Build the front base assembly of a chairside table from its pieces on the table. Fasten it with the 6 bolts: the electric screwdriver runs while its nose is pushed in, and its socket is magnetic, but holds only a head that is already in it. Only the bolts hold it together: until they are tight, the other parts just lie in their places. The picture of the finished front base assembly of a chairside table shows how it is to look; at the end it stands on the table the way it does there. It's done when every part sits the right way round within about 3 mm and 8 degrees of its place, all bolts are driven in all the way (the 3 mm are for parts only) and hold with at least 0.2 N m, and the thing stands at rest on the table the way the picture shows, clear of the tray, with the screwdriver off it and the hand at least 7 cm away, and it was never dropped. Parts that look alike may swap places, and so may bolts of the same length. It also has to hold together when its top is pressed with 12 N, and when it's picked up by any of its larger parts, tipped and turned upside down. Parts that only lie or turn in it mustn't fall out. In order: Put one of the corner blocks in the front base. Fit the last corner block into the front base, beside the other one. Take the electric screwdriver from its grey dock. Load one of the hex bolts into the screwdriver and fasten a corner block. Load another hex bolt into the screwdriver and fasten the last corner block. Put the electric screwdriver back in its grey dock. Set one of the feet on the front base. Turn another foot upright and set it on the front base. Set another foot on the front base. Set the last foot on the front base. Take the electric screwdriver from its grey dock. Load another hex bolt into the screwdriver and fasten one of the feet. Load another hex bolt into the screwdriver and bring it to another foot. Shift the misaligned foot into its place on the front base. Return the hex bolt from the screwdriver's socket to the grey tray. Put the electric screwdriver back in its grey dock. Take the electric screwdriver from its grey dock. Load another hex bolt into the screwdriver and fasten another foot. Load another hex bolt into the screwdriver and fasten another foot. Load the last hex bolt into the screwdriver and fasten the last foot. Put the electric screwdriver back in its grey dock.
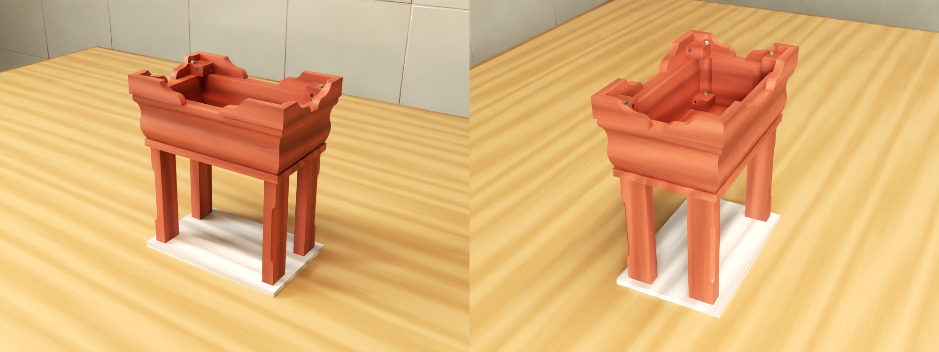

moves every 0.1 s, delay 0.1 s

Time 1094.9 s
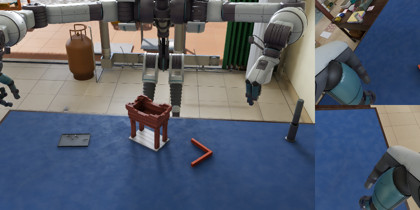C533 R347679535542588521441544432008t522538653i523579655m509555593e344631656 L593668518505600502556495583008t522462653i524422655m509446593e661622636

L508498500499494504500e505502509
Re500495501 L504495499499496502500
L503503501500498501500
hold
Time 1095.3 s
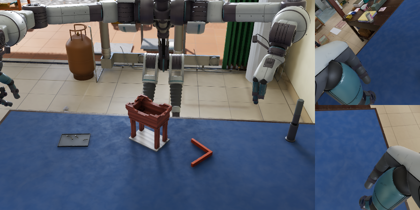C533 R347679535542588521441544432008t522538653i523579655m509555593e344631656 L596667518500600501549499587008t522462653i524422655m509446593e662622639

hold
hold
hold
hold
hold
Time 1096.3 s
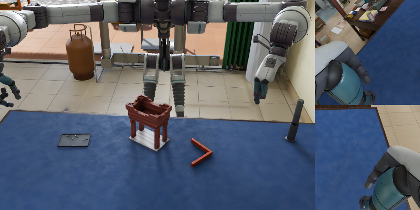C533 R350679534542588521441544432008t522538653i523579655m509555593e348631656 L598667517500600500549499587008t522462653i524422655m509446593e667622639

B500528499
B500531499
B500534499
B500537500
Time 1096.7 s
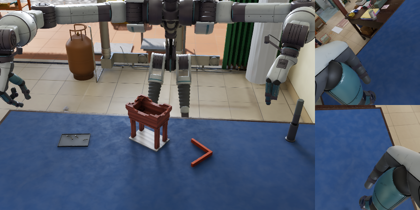C533 R362679534542588521441544432008t522538653i523579655m509555593e360631655 L610667516500600500550500587008t522462653i524422655m509446593e679622638

B500539500
B500539500
B500538499
B500537499
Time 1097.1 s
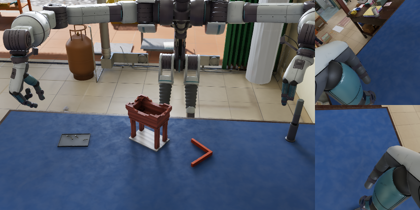C533 R378679532542588521441544432008t522538653i523579655m509555593e376631654 L626667515500600500550500587008t522462653i524422655m509446593e695622636

B500535499
L499500500 B500532500
B500529500
B500525500
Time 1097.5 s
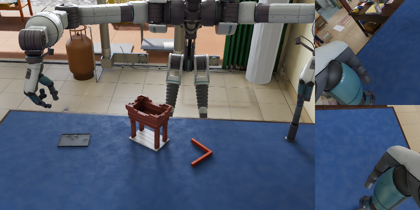C533 R391679531542588521441544433008t522538653i523579655m509555593e389631653 L640667514500600500550500587008t522462653i524422655m509446593e708622635

B500520500
B500514500
B500508500
hold
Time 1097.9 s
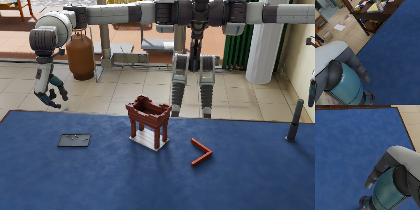C533 R399678531542588521441544433008t522538653i523579655m509555593e396631652 L648667513500600500550500587008t522462653i524422655m509446593e715622634

hold
hold
hold
hold
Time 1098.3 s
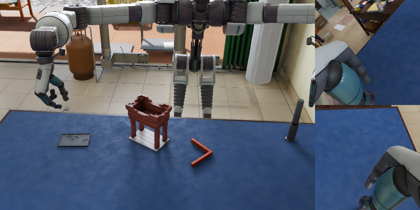C533 R399679531542588521441544433008t522538653i523579655m509555593e396631652 L647667513500600500550500587008t522462653i524422655m509446593e714622634

hold
hold
hold
hold
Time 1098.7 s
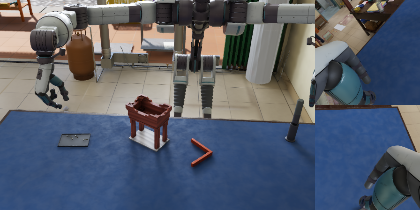C533 R399679531542588521441544433008t522538653i523579655m509555593e396631652 L648667513500600500550500587008t522462653i524422655m509446593e715622634

hold
hold
hold
hold
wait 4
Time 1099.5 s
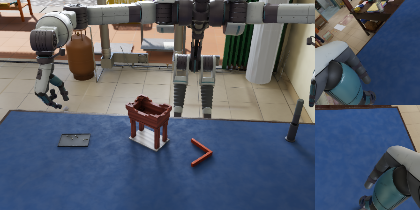C533 R399679531542588521441544433008t522538653i523579655m509555593e396631652 L647667513500600500550500587008t522462653i524422655m509446593e715622634

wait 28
Le500507499
Re500500500 Le501513498
Le501517497
Le501514497
Le500517497
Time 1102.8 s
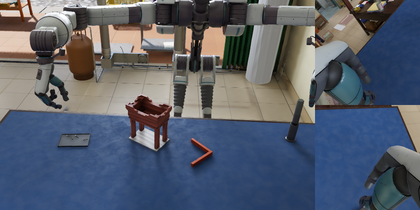C533 R399678531542588520441544432008t522538653i523579655m509555593e396631652 L647666513500600500550500587008t522462653i524422655m509446593e715628633

Re500499500 Le500516497
Le500517497
Re500494501 Le499514497
Le499516496
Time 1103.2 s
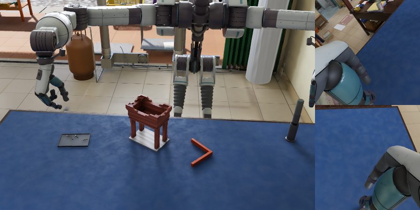C533 R399678531542588520441544432008t522538653i523579655m509555593e396632652 L647667513500600500550500587008t522462653i524422655m509446593e715634632

Re500496500 Le498516496
Le497518496
Re500495501 Le497516497
Le496521496
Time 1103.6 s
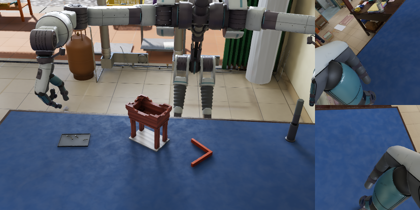C533 R399677531542588520441544432008t522538653i523579655m509555593e396629652 L647664513500600499550500587008t522462653i524422655m509446593e714640631

Le496522495
Le496518495
Le496519494
Le495518494
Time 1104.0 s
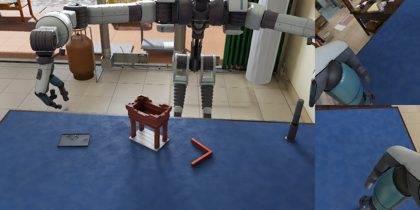C533 R399679531542588521441544433008t522538653i523579655m509555593e396630652 L647667513500600500550500587008t522462653i524422655m509446593e713648629

Le494519493
Le494519493
Le493521493
Le491522492
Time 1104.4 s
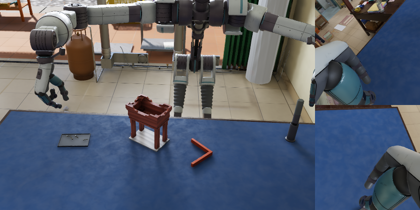C533 R399679531542588521441544433008t522538653i523579655m509555593e396631652 L647667513500600500550500587008t522462653i524422655m509446593e710657626

Le490521492
Le489523491
Le490520492
hold
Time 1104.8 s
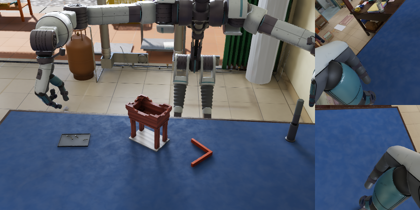C533 R399679531542588521441544433008t522538653i523579655m509555593e396631652 L647667513500600500550500587008t522462653i524422655m509446593e706665623

hold
hold
hold
hold
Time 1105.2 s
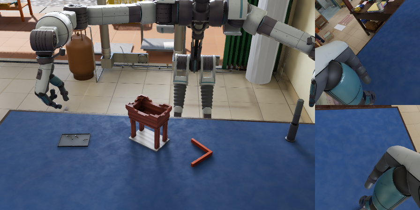C533 R399679531542588521441544433008t522538653i523579655m509555593e396631652 L647667513500600500550500587008t522462653i524422655m509446593e706666623

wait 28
Lt500501500i500499500
Lt499509502i500488502m499499506
Lt499526503i501471503m498492532
Lt500538501i504459500m497462555
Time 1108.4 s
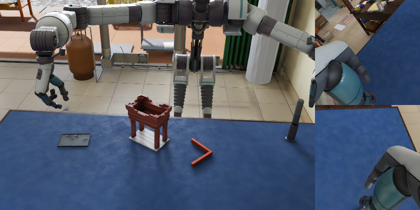C533 R399679531542588521441544433008t522538653i523579655m509555593e396631652 L647667513500600500550500587025t521472655i524408657m508446604e706666623

Lt501538498i506462496m498436550
Lt501528496m499441527
Lm501466506
Lm500481500
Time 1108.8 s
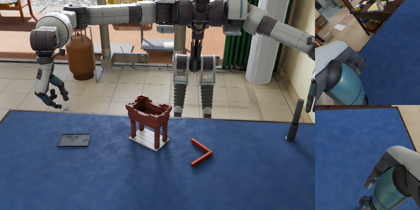C533 R399679531542588521441544433008t522538653i523579655m509555593e396631652 L647667513500600500550500587116t522512653i529371654m506380655e706666623

hold
hold
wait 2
L501501501
L505507508501500505500
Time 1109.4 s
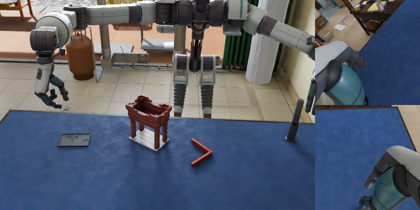C533 R399679531542588521441544433008t522538653i523579655m509555593e396631652 L647667513500600500550500587119t522513652i530371653m506370654e706666623

L512515517503500511500
L519525525507501519500
L524530530510501525500
L525533530513502529500
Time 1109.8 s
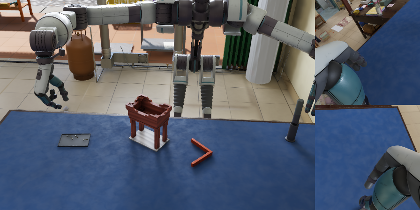C533 R399679531542588521441544433008t522538653i523579655m509555593e396631652 L651674520483598507550503586119t522513652i530371653m506370654e713669636

L523531528515502530500
L521530526516503530500
L519529525518504529500
L519529525519506528500
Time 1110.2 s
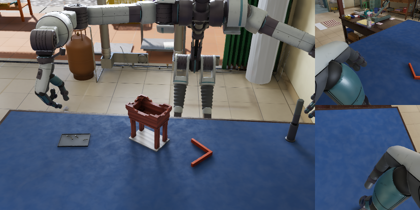C533 R399679531542588521441544433008t522538653i523579655m509555593e396631652 L659685533446580526551506586119t522513652i530371653m506370654e716676648

L518530524520507528500
L518531524522508526500
L517533525522510525500
L516534527522511523500
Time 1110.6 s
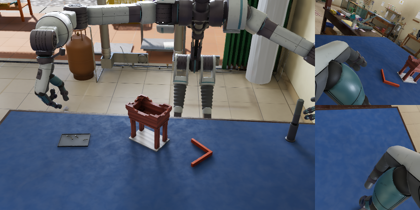C533 R399679531542588521441544433008t522538653i523579655m509555593e396631652 L665695544426545550557502582119t522513652i530371653m506370654e712687648

L514536528521512521500
L511533527518511517500
L508529523514509512500
L502523519509506507500e494510501
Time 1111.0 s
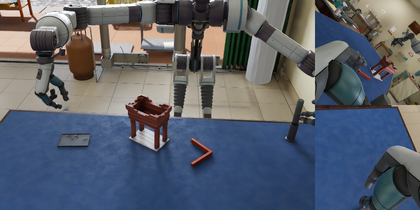C533 R399679531542588521441544433008t522538653i523579655m509555593e396631652 L671707555427509567568498574119t522513652i530371653m506370654e706697647

L497518515504504503500
L496510509501502501500
hold
hold
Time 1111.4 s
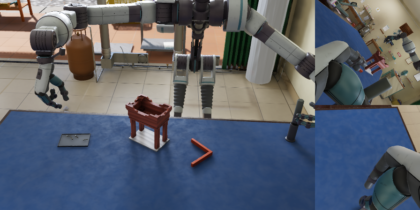C533 R399679531542588521441544433008t522538653i523579655m509555593e396631652 L670713561429502571571497571119t522513652i530371653m506370654e706699648

hold
hold
hold
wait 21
L495500505
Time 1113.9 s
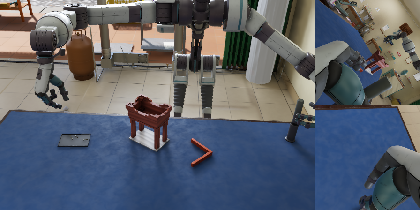C533 R399679531542588521441544433008t522538653i523579655m509555593e396631652 L670713561430502571571497570119t522513652i530371653m506370654e705699648

L487500513
L480501520
L478500522
L477501523
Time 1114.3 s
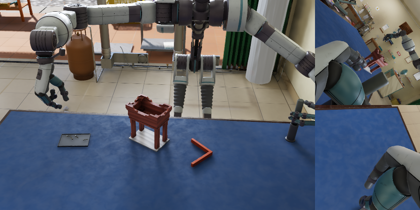C533 R399679531542588521441544433008t522538653i523579655m509555593e396631652 L664713567430502571571497570119t522513652i530370653m506370654e709699657

L476502522500500501500e511496525
L477502521
L478501520
L482500517
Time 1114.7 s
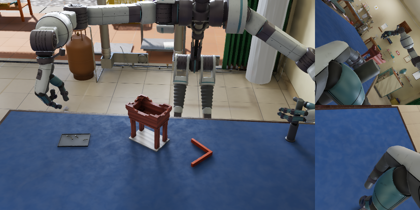C533 R399679531542588521441544433008t522538653i523579655m509555593e396631652 L654714576430502572571498570119t522513652i530370653m506370654e713698666

L486501514e501503514
L492501508
hold
L500500500
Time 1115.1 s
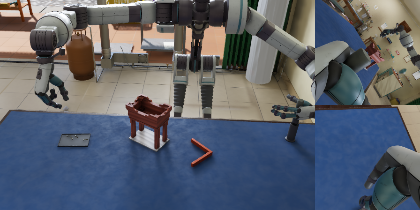C533 R399679531542588521441544433008t522538653i523579655m509555593e396631652 L650714580430502571571498570119t522513652i530370653m506370654e713698670

L500500500
hold
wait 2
Lt501496501i501511503m500503500
Lt509477505i501542500m500523497
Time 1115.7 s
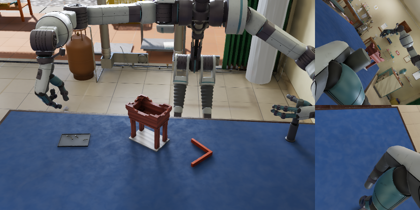C533 R399679531542588521441544433008t522538653i523579655m509555593e396631652 L650714580430502571571498570119t522513652i530373654m506370654e713698670

Lt517447500i500576471m501568473
Lt518424482i499566434m502575440
Lt514439476i499531433m503549437
Lt507464480i500501460m501514455
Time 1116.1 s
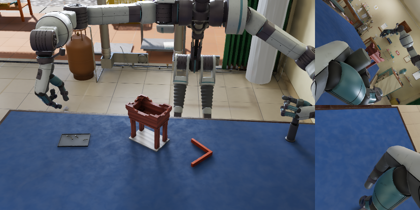C533 R399679531542588521441544433008t522538653i523579655m509555593e396631652 L650714580430502571571498570000t542440642i530452596m508450600e713698670

Lt503480485i500498486
Lt501492492i500499496m500500496
Lt502494495i500500496m500500496
Lt501497499i500500495m500500496
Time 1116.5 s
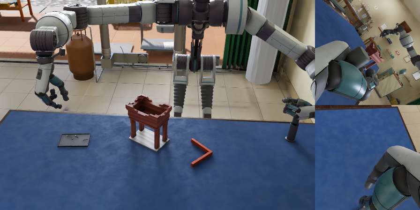C533 R399679531542588521441544433008t522538653i523579655m509555593e396631652 L650714580430502571571498570000t545426630i530449585m508451585e713698670

Lt501496497i500499495m500499495
L499500501t500495496i500499494m500499494
L497500503t500494494i500499494
L497494502t500493495i500498493m500498494e498505504
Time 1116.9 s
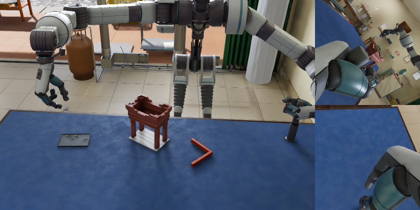C533 R399679531542588521441544433008t522538653i523579655m509555593e396631652 L650714581430501571571498570000t547424629i530449583m508452582e714698671

L498486500t500493495e495509503
L500476500t500493495i500498493m500497495
L501469500t499492495
L501466500i501498492m500497495e502498502
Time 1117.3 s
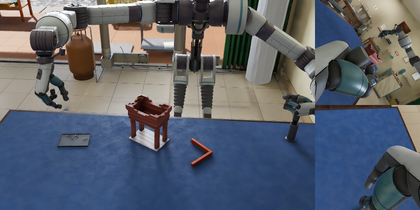C533 R399679531542588521441544433008t522538653i523579655m509555593e396631652 L649706581430501571571498570000t547422627i530449582m508451581e714698672

L501465500t499492495i501497492m500496495e498504501
L500465500
L500464500t498492494m500496494e502496499
L500466500t498491494i501497491e498503497
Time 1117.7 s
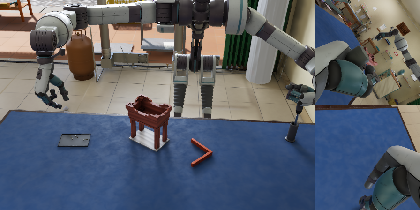C533 R399679531542588521441544433008t522538653i523579655m509555593e396631652 L649691581430502571571498570000t547422627i530448582m508451581e714698672

L501468499
L501478499t498491494m500496494
Li500496491
Lt497491493
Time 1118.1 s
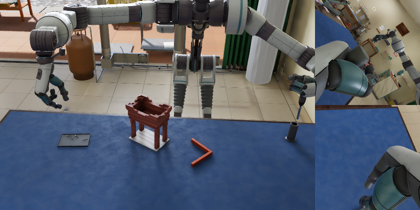C533 R399679531542588521441544433008t522538653i523579655m509555593e396631652 L650683581430502571571498570000t547421627i530448581m507451581e714698672

L500500500t497490493i501496490m500495494
hold
hold
hold
Lt497490493i501496489
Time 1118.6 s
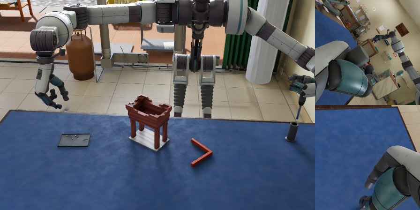C533 R399679531542588521441544433008t522538653i523579655m509555593e396631652 L650683580430501571571498570000t547421627i530448581m507450581e713698672

Lt497489492
hold
hold
hold
hold
Lt497488492i501496488
hold
Lt497488491m500495493
hold
hold
hold
Lt497487490i501496487
hold
hold
Lm500494493
Lt496487490
hold
hold
Li501496486
Lt496486489
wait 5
Lt497485488
hold
Li501497486
Lt496485488
Li501497485
hold
hold
hold
hold
Lm501494493
hold
Lt496484487
hold
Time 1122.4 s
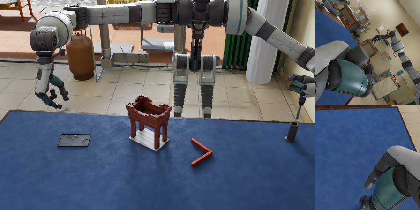C533 R399679531542588521441544433008t522538653i523579655m509555593e396631652 L650683580430501571571498570000t547421626i530448581m508450581e713698672

hold
Lm500494493
Li500497485
hold
Lm500494492
hold
Lt496483487
Li501497484m500494493
hold
Lt496483486
hold
hold
hold
Lm499494493
hold
hold
hold
Lt496482485m500494493
hold
hold
hold
Lt497482485
Lm501494493
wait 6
Lm500493493
hold
hold
hold
hold
Lt497482485m499494492
hold
hold
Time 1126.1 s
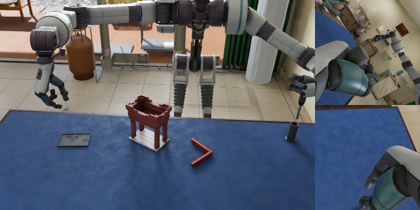C533 R399679531542588521441544433008t522538653i523579655m509555593e396631652 L650683580430501571571498570000t547420626i530448581m507450580e713698672

hold
hold
Lm500494493
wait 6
Lm501494493
hold
hold
hold
hold
Lm500494493
hold
hold
hold
hold
B500499500
B500497500
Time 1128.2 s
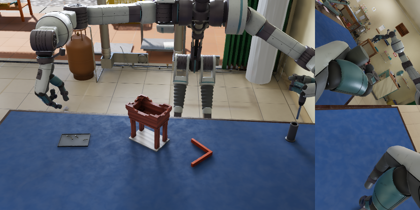C533 R399679531542588521441544433008t522538653i523579655m509555593e396631652 L650683580430501571571498570000t548420626i530448580m508450580e713698672

L499499500t496483486m499494493 B500495500
B500494500
B500493500
B500492500
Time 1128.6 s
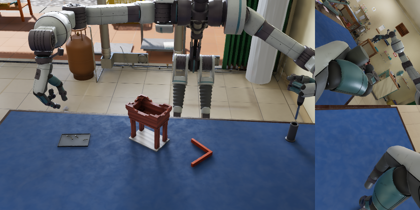C533 R397679531542588521441544433008t522538653i523579655m509555593e394631652 L647683581430501571571498570000t547420626i530448581m507450580e711698672

B500492500
Lm500494493 B500491500
Lt497483486 B500490500
B500489500
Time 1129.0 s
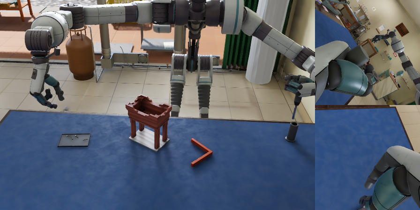C533 R393679531542588521441544433008t522538653i523579655m509555593e390631653 L644683581430501571571498570000t547420626i530448580m507450580e707698672

B500489500
B500489500
B500489500
B500489500
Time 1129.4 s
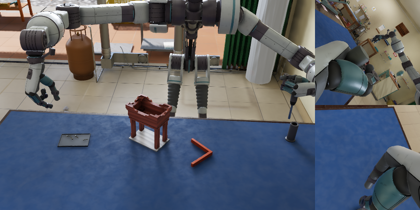C533 R389679532542588521441544433008t522538653i523579655m509555593e385631653 L639683581430501571571498570000t548420626i530448580m507450580e703698672

Lm501494493 B500489499
B500490499
B500491500
B500492500
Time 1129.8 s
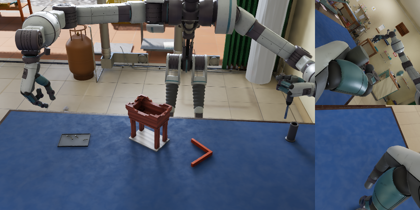C533 R384679532542588521441544433008t522538653i523579655m509555593e381631654 L634683582430501571571498570000t548420626i530448580m508450580e699698673

B500492500
B500493500
Lt496484486m500494493 B500495500
B500496500
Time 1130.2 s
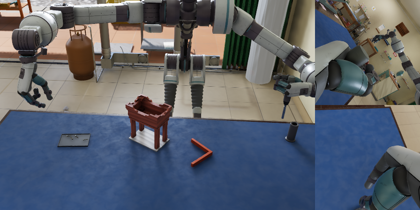C533 R381679533542588521441544433008t522538653i523579655m509555593e378631654 L632683582430501571571498570000t548420626i530448580m508450580e696698673

hold
hold
B500499500
Lt496484487m499494493
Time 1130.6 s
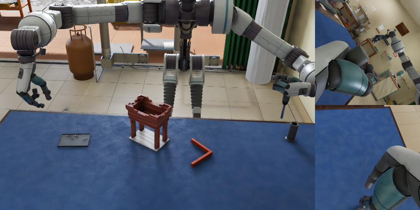C533 R381679533542588521441544433008t522538653i523579655m509555593e378631654 L631683582430501571571498570000t548420625i530448580m508450580e695698673

B500497500
B500495500
B500494500
B500493500
